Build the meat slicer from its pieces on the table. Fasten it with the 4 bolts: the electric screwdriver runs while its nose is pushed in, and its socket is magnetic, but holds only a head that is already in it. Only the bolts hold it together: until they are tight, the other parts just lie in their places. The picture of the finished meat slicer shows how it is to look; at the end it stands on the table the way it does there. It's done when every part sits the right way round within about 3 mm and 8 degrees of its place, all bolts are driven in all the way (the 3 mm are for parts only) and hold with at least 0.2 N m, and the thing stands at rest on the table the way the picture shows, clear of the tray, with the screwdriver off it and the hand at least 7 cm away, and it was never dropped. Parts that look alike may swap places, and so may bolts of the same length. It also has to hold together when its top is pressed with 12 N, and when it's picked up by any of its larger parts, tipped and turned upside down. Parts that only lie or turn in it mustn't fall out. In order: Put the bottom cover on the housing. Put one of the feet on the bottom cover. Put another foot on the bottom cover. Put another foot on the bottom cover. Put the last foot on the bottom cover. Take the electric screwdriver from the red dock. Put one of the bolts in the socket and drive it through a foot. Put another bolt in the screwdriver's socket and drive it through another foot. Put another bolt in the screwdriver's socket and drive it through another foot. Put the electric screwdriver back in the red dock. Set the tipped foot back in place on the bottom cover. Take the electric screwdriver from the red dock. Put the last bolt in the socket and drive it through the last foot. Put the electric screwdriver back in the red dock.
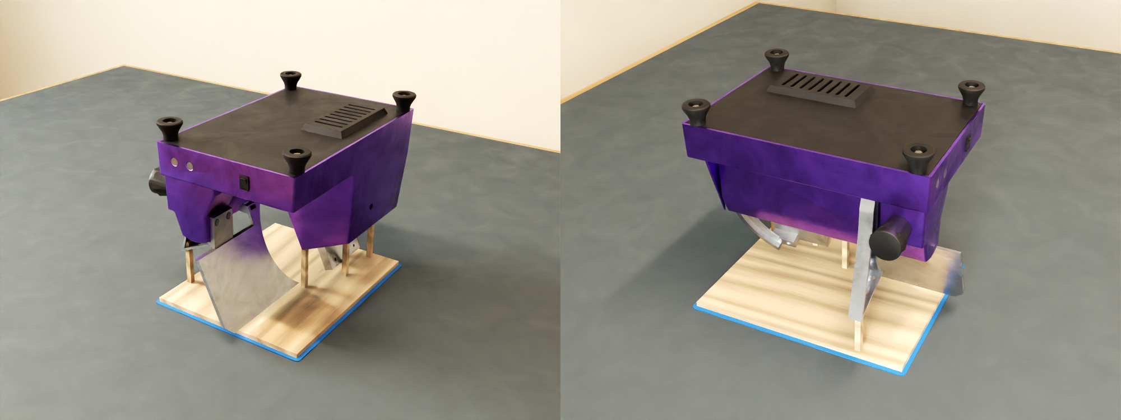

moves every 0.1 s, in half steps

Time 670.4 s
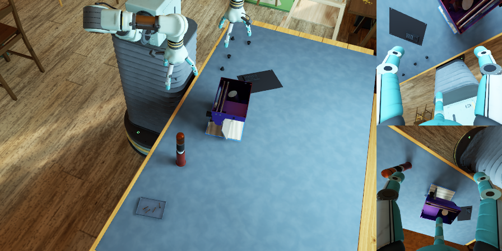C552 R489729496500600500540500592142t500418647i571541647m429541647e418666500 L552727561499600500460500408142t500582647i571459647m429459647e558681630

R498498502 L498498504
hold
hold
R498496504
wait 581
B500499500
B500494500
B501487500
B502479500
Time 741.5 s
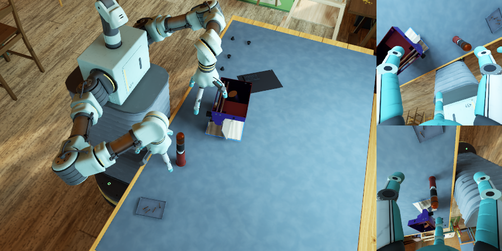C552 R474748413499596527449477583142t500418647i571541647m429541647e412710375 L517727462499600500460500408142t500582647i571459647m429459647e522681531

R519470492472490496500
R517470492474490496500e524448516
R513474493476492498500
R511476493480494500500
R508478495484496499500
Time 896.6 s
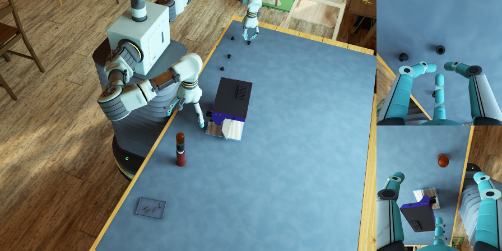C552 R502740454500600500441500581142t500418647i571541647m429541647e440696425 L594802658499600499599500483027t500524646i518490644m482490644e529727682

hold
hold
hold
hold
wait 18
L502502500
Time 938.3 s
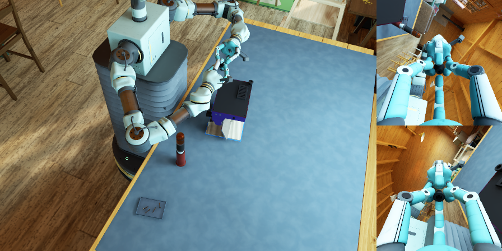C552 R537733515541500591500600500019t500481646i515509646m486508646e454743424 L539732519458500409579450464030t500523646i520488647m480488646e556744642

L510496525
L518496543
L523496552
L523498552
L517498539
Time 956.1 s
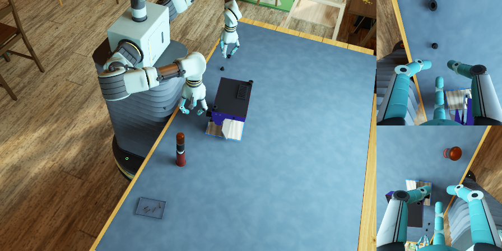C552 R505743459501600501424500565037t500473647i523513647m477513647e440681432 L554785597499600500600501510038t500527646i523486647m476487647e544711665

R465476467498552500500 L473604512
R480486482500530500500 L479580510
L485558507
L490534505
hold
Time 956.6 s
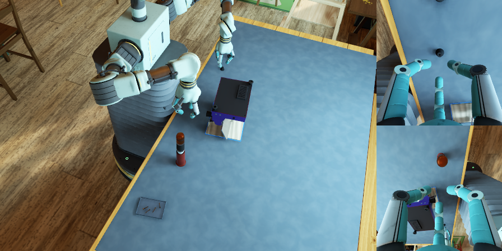C552 R501740455501600500442500581037t500473647i523513647m477513647e435684430 L551802599499600500600501510039t500528646i524486647m476486647e545720665

hold
hold
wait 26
L498500502i499500500m500501500
L500506504
L503518510t500499500i497501499m502502499
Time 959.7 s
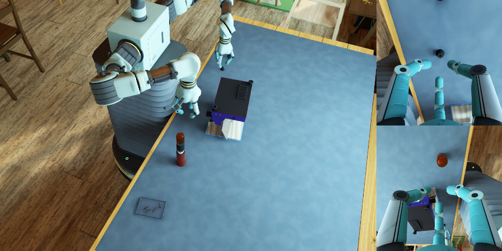C552 R501740455501600500442500581037t500473647i523513647m477513647e435684430 L550803599499600500600501510039t500528646i524486647m476486647e545720665

L507532515t500495499i493504498m507504498e498510502
L510538519t500493498i490506496m510506496
L510538517t500492497i490506496m510506496
L507534511t500495499i494504498m506503498
L505530506t500496499i496503499m505502499
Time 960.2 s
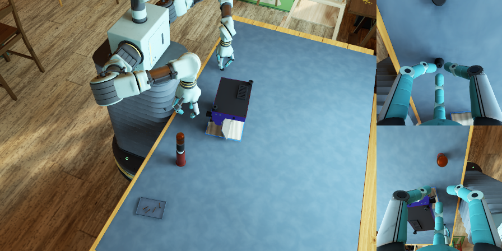C552 R501740455501600500442500581037t500473647i523513647m477513647e435685430 L552810602499600500600501510016t500519644i512493643m487493643e544723666

L500526502t500504503i508496504m493496504
L498518500
L498512500i508495503
Li503498501m497498501
hold
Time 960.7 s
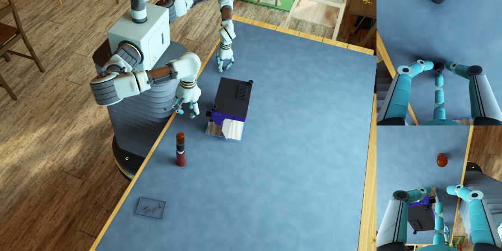C552 R501740455501600500442500581037t500473647i523513647m477513647e435685430 L553815602499600500600501510029t500523647i520489646m481489647e545725665

hold
Lt500495500i497502500m504502500
Li496502500
Li496502500m504502500
Lt500497499i496502499m504502499
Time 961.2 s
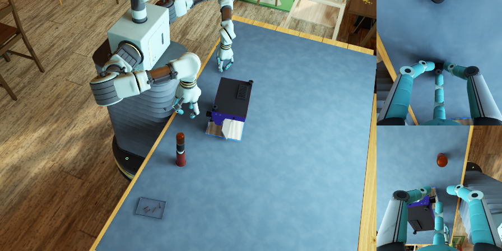C552 R501740455501600500442500581037t500473647i523513647m477513647e435685430 L553815602499600500600501510022t500518647i517490647m484490647e545725665

Lt500493497i492504496m508505496
Lt500491496i490506495m510506495
Li491505496m508505496
hold
hold
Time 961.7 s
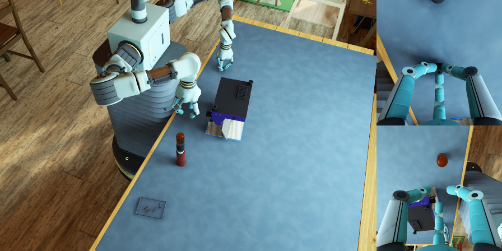C552 R501740455501600500442500581037t500473647i523513647m477513647e435685430 L553815602499600500600501510011t500514645i512493645m488493645e545725665

Lm507504496
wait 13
Lm507503496
L498496502
R500496504504494498500 L498494502
R503496510508484495500 L498488502e497506506
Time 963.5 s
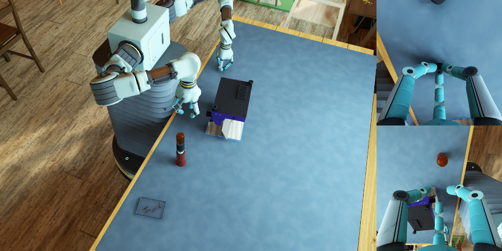C552 R501740455501600501441500580037t500473647i523513647m477513647e435685430 L553814602499600500600501510011t500514645i512493645m488493645e545725665

R508494517515468491500 L498476500i493505496
R514494523523454486500i501501500 L498462498498502500500
R519490530530438477500 L499440490496506500500
R523490534533428469500 L500424482490510503500i493504496
R525486536535422461500 L499412466483518508500
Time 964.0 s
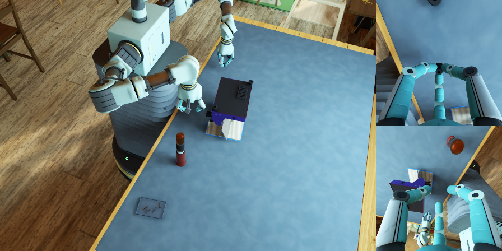C552 R505739460509598518418497557038t500473647i524514647m477513647e433690427 L553806601499600498600501507011t500514645i512493645m489493645e543723668

R525488538532422457500t500499500m499501500 L498408454473526510500
R525488538532422451500 L499402440465534511500
R525488538529424447500 L498398430459538512500
R527488538527426439500 L497394424453542510500
R528490540524428436500i501500500 L495392420451542508500
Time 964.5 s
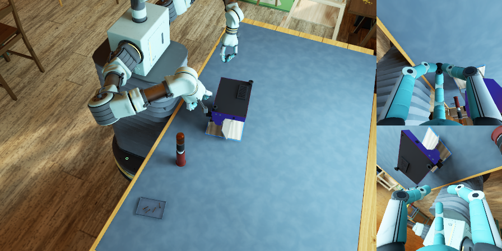C552 R511737469522585547402521507039t500472647i524514647m476514647e431700423 L553787588488596476598508483011t500514645i512493645m489493644e541719670

R528492540524432432500 L493396420450540506500m507504497
R528492540522438430500 L493398422450538502500
R528492540519442424500 L493398422448538501500
R528492540517446420500t500499500m499500500 L495398424446536499500
R526490540517450416500e501548492 L495398424446534497500
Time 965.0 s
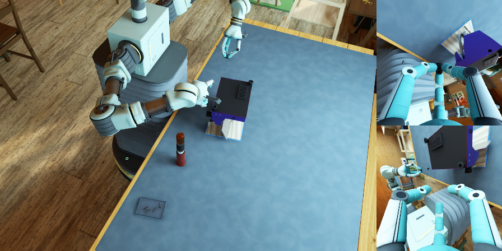C552 R518734478533560573435570472040t500472647i525514647m476514647e431711421 L551763569475580446588496453011t500514645i512493645m489493645e542717668

R528490542517456416500 L497400424445532495500e516498478
R530492548519466420500 L495400422443530493500
R533496557524474428500 L495400418443530491500
R537498573531484439500 L495400416441526489500
R540502587538492452500e548560500 L490406415441522489500
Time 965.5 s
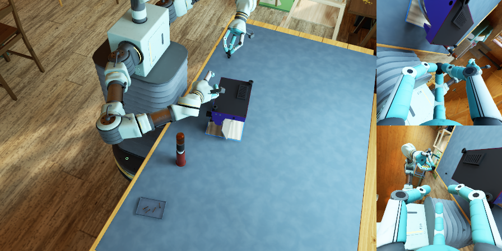C552 R525733490539528588485596477041t500471647i525514647m475514647e434722419 L550743552465557425576470442011t500514645i512493645m489493645e546718663

R540502589541498464500 L484422411441516495500
R535502583538500477500 L476440406442512501500
R526500564531502483500 L465462399443506509500
R518500545521502490500 L454482394443502517500e535580437
R508498525 L451498398448500521500
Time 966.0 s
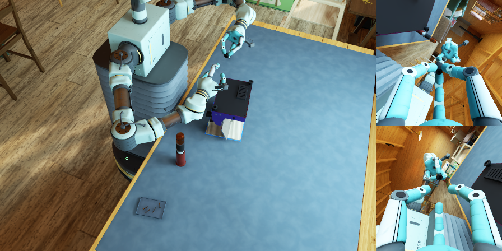C552 R532733504541503591499600498041t500471647i525514647m475514647e443733420 L546732533459526413573452451011t500514645i512493645m489494645e553728653

L452502410456498520500
L462506431465498517500
L474502454475498512500
R498498502 L486498475
hold
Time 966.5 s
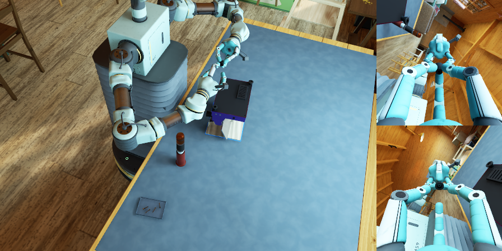C552 R532732505542500591500600500041t500471647i525514647m475514647e444733421 L539732519458500409579450464011t500514645i512493645m489494645e556743642

hold
hold
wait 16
R500496504
R503496512
R508496523
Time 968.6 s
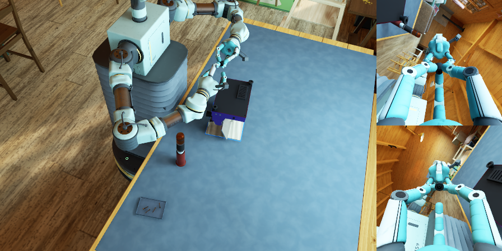C552 R533732506542500591500600500041t500471647i525514647m475514647e445733421 L539732519458500409579450464011t500514645i512493645m489494645e556743642

R513496537
R518496545
R518498545
R515498537
R510498527
